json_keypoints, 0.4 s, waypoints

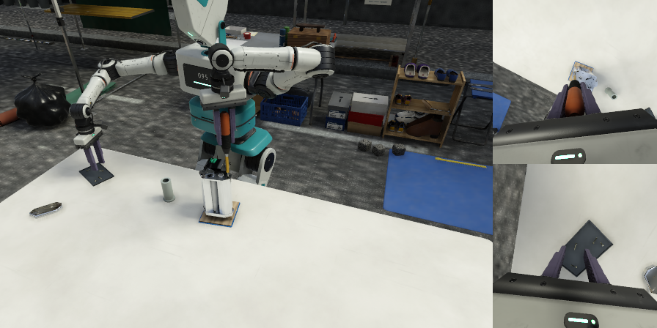R 461 -388 41, 0 1 -100, 93 38 0, 46. L 395 282 343, 0 0 -100, 76 -64 0, 29. Base. Camera 1114 838 887, -68 -45 -58, -54 84 -2
{"right": {"points": [461.1, -388.2, 161.0, 430.9, -400.1, 40.8, 491.8, -375.2, 41.1]}, "left": {"points": [394.6, 281.9, 463.1, 413.8, 265.8, 343.1, 376.0, 297.7, 343.0]}, "base": [0.0, 0.0, 0.000]}

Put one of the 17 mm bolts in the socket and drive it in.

{"right": {"points": [461.3, -388.2, 161.9, 431.1, -400.1, 41.8, 492.0, -375.1, 42.1]}, "left": {"points": [394.9, 283.3, 460.3, 410.3, 269.5, 340.5, 379.9, 294.5, 340.2]}, "base": [-0.6, 0.1, 0.001]}
